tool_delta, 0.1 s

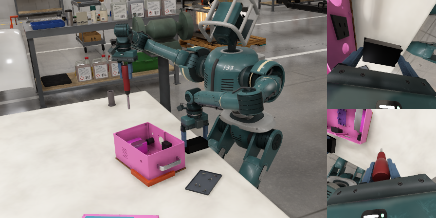R -198 506 1679, 0 100 -2, -94 0 35, 34. L 101 752 1474, 0 100 1, 87 -1 48, 97. Base. Camera 833, -2 38 93, 100 5 0

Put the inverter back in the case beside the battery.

R500500499500500500466 L500500496500500500490 B500500500
